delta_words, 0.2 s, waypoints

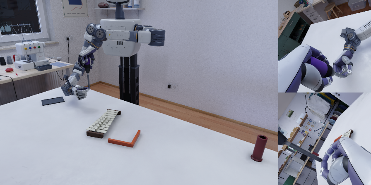R -313 472 1203, 99 -17 -2, -2 0 -100, 0, tips 18 39 107, 19 51 108, 6 45 63, -10 43 56, -22 42 51. L -321 326 1205, 1 100 -1, 99 -1 15, 27, tips 14 -23 124, 23 -65 125, 6 -65 125, -10 -44 56, -22 -42 51. Base. Camera 617, 0 38 93, 100 -1 0

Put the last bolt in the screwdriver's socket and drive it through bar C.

R right 0 open 1t503519487i504483486m500500500r500500500l500500500 L left 1 away 2 ccw 1 close 15t503465487i498515494m500514494r500500500l500500501 B500500500
